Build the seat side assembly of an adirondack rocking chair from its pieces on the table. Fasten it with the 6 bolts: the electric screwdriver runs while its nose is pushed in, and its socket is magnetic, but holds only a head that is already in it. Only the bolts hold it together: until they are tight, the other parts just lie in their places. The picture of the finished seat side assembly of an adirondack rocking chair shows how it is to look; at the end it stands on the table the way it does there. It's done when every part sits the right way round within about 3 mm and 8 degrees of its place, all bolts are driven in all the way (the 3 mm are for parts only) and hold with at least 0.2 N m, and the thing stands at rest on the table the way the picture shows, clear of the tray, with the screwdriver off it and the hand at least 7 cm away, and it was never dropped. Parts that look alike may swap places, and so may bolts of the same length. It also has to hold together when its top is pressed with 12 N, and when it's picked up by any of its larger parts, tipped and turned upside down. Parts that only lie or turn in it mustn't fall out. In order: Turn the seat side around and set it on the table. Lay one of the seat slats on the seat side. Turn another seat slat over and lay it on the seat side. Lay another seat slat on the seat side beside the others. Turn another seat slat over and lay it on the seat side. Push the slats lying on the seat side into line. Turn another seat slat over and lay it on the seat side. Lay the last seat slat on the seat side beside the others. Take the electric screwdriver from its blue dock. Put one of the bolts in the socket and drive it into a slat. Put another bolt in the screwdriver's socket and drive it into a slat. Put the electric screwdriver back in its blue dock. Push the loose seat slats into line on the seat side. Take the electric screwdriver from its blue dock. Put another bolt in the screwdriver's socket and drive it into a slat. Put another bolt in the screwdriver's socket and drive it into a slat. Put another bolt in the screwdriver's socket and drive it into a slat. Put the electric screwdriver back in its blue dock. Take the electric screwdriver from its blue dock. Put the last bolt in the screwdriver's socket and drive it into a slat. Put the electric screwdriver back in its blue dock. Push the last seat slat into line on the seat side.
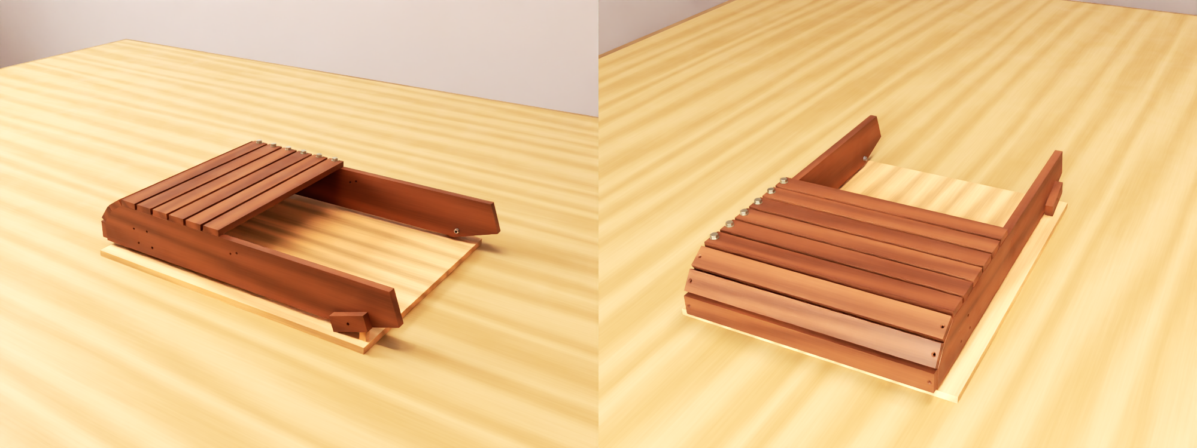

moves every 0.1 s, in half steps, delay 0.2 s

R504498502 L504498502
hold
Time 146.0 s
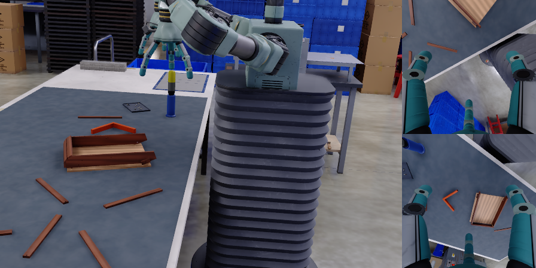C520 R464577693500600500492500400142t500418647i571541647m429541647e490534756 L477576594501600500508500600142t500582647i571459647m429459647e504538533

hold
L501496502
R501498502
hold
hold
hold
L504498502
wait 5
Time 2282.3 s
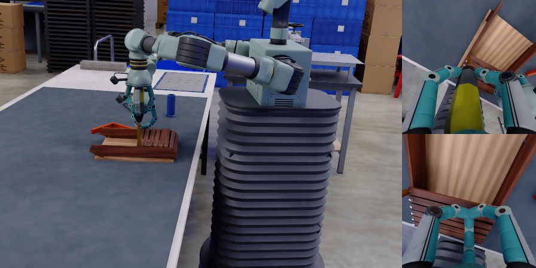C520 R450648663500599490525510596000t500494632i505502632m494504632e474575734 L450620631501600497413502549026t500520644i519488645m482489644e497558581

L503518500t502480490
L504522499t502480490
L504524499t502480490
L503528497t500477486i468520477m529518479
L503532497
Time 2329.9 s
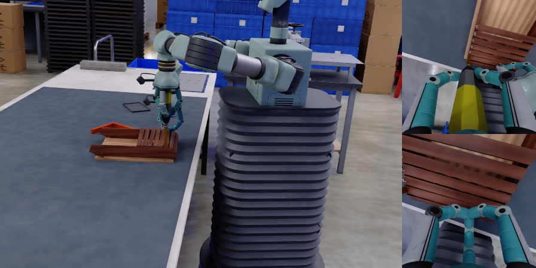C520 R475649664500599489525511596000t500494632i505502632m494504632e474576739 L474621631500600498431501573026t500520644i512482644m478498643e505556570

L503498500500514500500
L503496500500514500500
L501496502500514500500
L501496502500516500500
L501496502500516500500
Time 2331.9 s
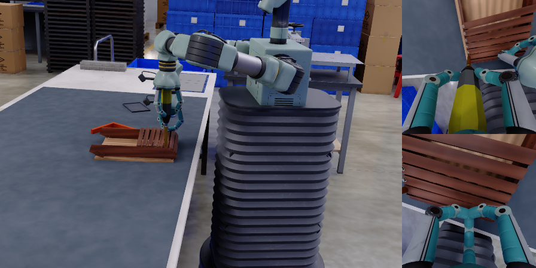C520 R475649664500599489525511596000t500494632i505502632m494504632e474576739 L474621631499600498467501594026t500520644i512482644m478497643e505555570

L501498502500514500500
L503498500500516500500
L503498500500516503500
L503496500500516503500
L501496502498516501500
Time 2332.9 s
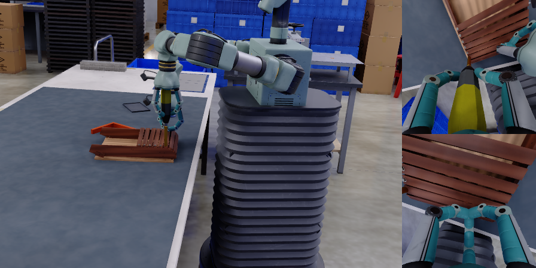C520 R475649664500599489525511596000t500494632i505502632m494504632e474577739 L474621631499600499487501599026t500520644i512482644m478498643e506554570

L503496500500514500500
L501496502500514500500
L501496502498516501500
L503496503498516501500
L503496503500516503500
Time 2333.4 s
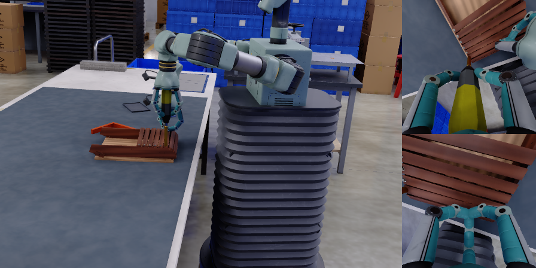C520 R475649664500599489525511596000t500494632i505502632m494504632e474576739 L474621631499600499497501600026t500520644i512482644m478498643e506554570

L503496503501516502500
L504496502500516500500
L504496502500516500500
L503496503500514500500
L503496503500514500500
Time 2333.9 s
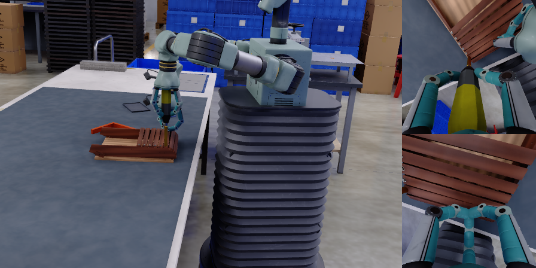C520 R475649664500599489525511596000t500494632i505502632m494504632e474576739 L474621632499600499508501600026t500520644i512482644m478498643e506553570

hold
L501496502
Lt500478488
hold
hold
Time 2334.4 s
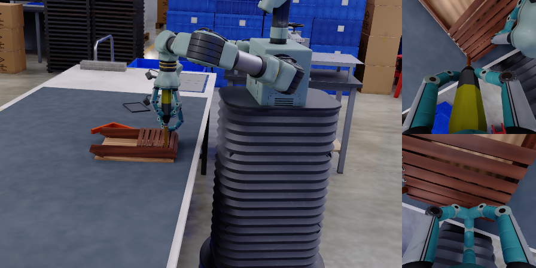C520 R475649664500599489525511596000t500494632i505502632m494504632e474577739 L474620632499600499515501599026t500520644i512482644m478498643e506553570

hold
hold
hold
Li475525478
hold
hold
hold
hold
hold
hold
hold
hold
hold
Lm533506481
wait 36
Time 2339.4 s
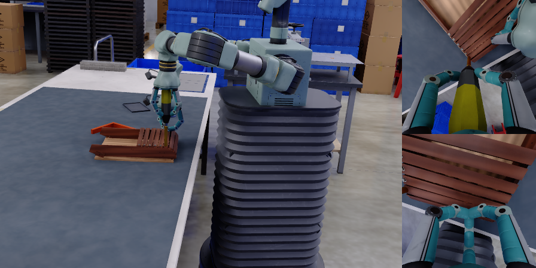C520 R475649664500599489525511596000t500494632i505502632m494504632e474577739 L474620632499600499515501599026t500520644i512482644m478497643e506553570

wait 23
L501498502500502500500
L503498500500504500500
L503498500500508500500
L504498502498508501500
L504498502498508501500
hold
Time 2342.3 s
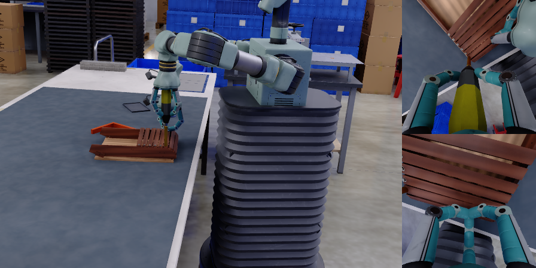C520 R475649664500599489525511596000t500494632i505502632m494504632e474577739 L474621632499600499518501598026t500520644i512482644m478497643e506553570

L501498502500504500500
hold
hold
hold
hold
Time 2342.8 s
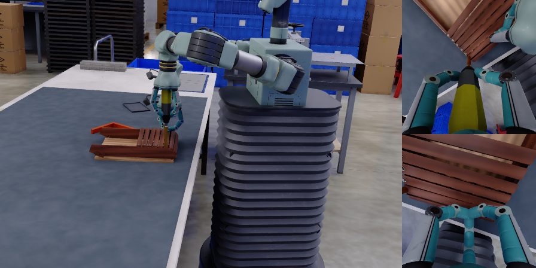C520 R475649664500599489525511596000t500494632i505502632m494504632e474577739 L474621632499600499521501598026t500520644i512482644m478497643e506553570

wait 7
L503498500501504502500
L503498500501508502500m533506482
L503500500500510500500
L501500502500508500500
L501500502
hold
L501500502498502501500
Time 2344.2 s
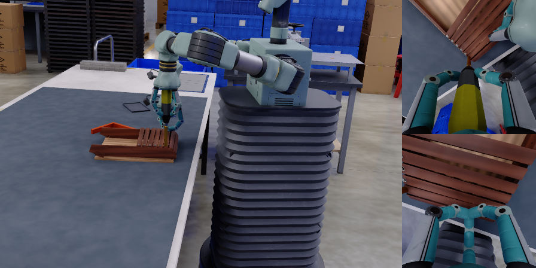C520 R475649664500599489525511596000t500494632i505502632m494504632e474577739 L474621631499600500525500597026t500520644i512482644m478497643e506553569

hold
hold
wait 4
Li474524477
hold
hold
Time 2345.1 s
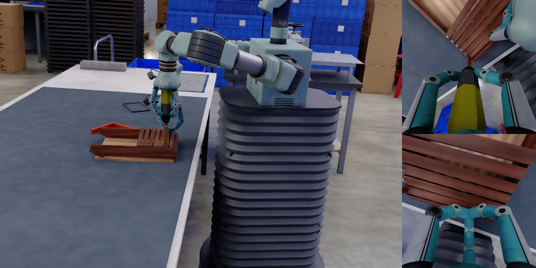C520 R475649664500599489525511596000t500494632i505502632m494504632e474577739 L474621632499600499526501597026t500520644i512482644m478497643e506553570

L503500500500504500500
L501498502500506500500
L501498502500510500500
hold
hold
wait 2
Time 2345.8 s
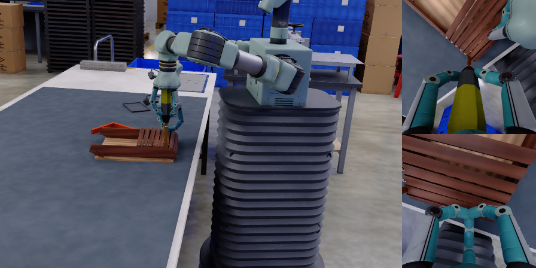C520 R475649664500599489525511596000t500494632i505502632m494504632e474577739 L474621632499600500530501595026t500520644i512482644m478497643e506553570

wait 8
L503500500501502502500
L503500500501506502500
L503498500501508502500
L504498502498510501500i475525477
L504498502498508501500
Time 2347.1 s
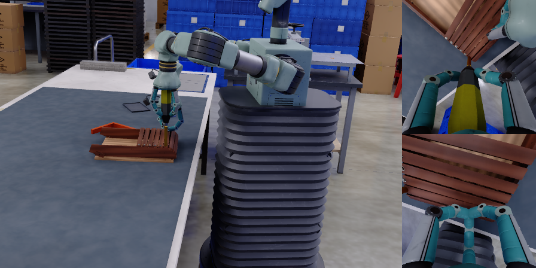C520 R475649664500599489525511596000t500494632i505502632m494504632e474577739 L474621631499600500532500595026t500520644i512482644m478497643e506553569

hold
L503498500i474525477
L503498500500502500500
hold
hold
L501498502
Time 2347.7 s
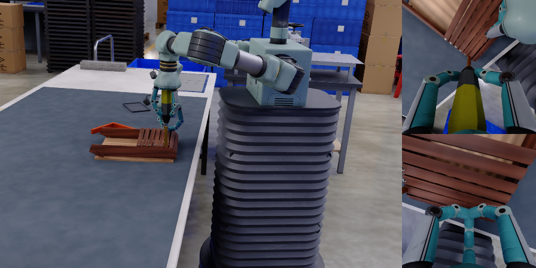C520 R475649664500599489525511596000t500494632i505502632m494504632e474577739 L475621631498600500536501593026t500520644i512482644m478497643e506553569

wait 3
Lt501478488
Lt501478488
Lt501478488
L503498500500504500500t501478488
L504498502500506500500t501478488
L503498500500510500500t501478488
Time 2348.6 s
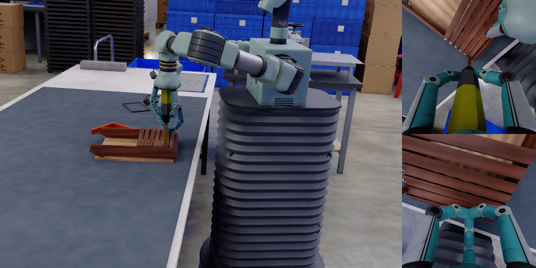C520 R475649664500599489525511596000t500494632i505502632m494504632e474577739 L474621631499600500536501593026t500520644i512482644m478497643e506553569

Lt501478488
Lt501478488
Lt501478488
Lt501478488
Lt501478488
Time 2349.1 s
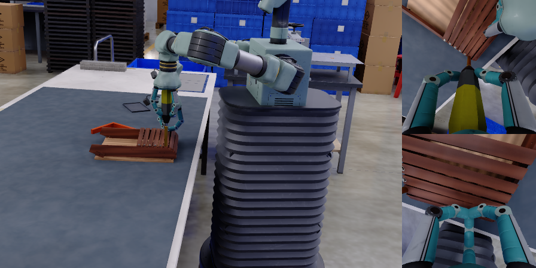C520 R475649664500599489525511596000t500494632i505502632m494504632e474577739 L475621631499600500540500592026t500520644i512482644m478497643e506553569

Lt501478488
Lt501478488
Lt501478488
Lt501478488
Lt501478488
Lt501478488
Lt501478488
Lt501478488
Lt501478488
Lt501478488
Lt501478488
Lt501478488
Lt501478488
Lt501478488
Lt501478488
Lt501478488
Lt501478488
Lt501478488
Lt501478488
Lt501478488
Lt501478488
Lt501478488
Lt501478488
Lt501478488
Lt501478488
Lt501478488
Lt501478488
Lt501478488
Lt501478488
Lt501478488
Lt501478488
Lt501478488
Lt501478488i474525476
Lt501478488
Lt501478488
Lt501478488
Lt501478488
Lt501478488
Lt501478488
Lt501478488
Lt501478488
Lt501478488
Lt501478488
Lt501478488
Lt501478488
Lt501478488
Lt501478488
Lt501478488
Lt501478488
Lt501478488
Lt501478488
Lt501478488
Lt501478488
Lt501478488
Lt501478488
Lt501478488
Lt501478488
Lt501478488
Lt501478488
Lt501478488
Lt501478488
Lt501478488
Lt501478488
Lt501478488
Lt501478488
Lt501479488m533505482
Lt501479488
Lt501478488
Lt501478488i473525475
Lt501478488m533506482
Lt501478488
Lt501478488
Lt501478488
Lt501478488
Lt501478488
Lt501479488
R501496504 Lt501479488
R500496510 Lt501478488
R501496517 Lt501478488
R499496524 Lt501478488
R499496527 Lt501478488
R499496527 Lt501478488
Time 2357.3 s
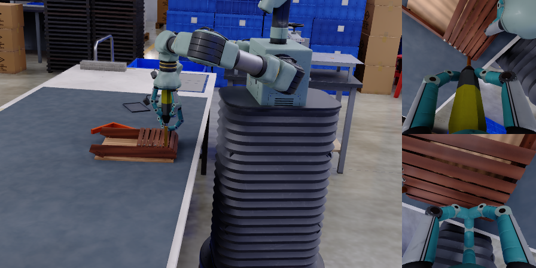C520 R475649665500599489525511596000t500494632i505502632m494504632e475576741 L475621631499600500540500592026t500520644i512482644m478497643e506553569

R500496523 Lt501478488
R501496520 Lt501478488
R501498514 Lt501479488
Lt501479488
Lt501478488
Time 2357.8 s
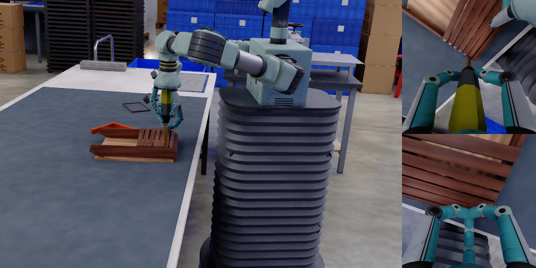C520 R474649670500599488525511596000t500494632i505502632m494504632e475576746 L475621631499600500540500592026t500520644i512482644m478497643e506553569

Lt501478488
Lt501478488
Lt501478488
Lt501478488
Lt501478488
Lt501479488
Lt501479488
L501502502t501479488
L503522503t501478488
L504542505t501478488i473526475
L505544503t501478488
L506538501500502500500t500478487i477526479m534508480
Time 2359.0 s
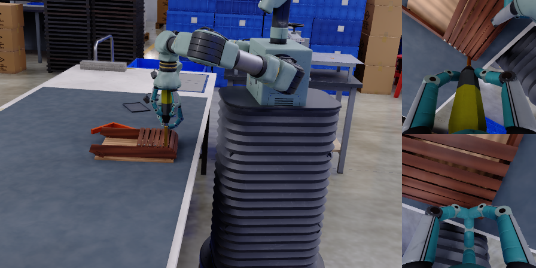C520 R474649671500599489525511596000t500494632i505502632m494504632e475576746 L474622632499600500540500592026t500520644i512482643m478498643e506554569

Li481529481
hold
hold
hold
hold
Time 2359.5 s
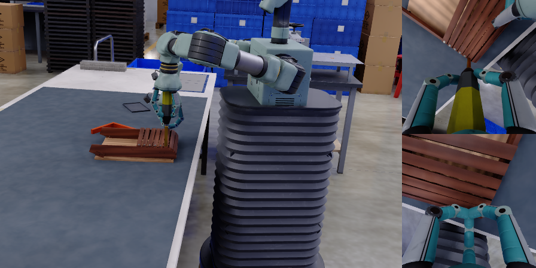C520 R475649671499599488525511596000t500494632i505502632m494504632e475576746 L475622632497600500540501591028t500518643i506478641m476501642e506554570

hold
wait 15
L505532496
L505526496
L505516496
L503504495
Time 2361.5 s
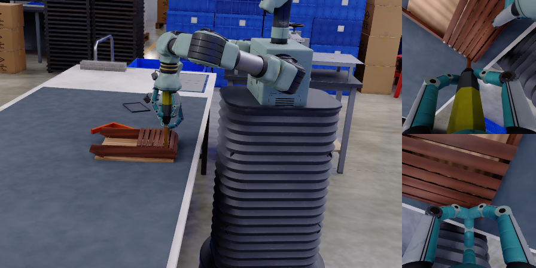C520 R474649671500599488525511596000t500494632i505502632m494504632e475576746 L474622632497600500541501591028t500518643i506478641m476501642e506554570

L503494495
L503488495500500497500
R503496500 L499486496502500493500
L489490493504500486500i479527480
L476496489507500477500
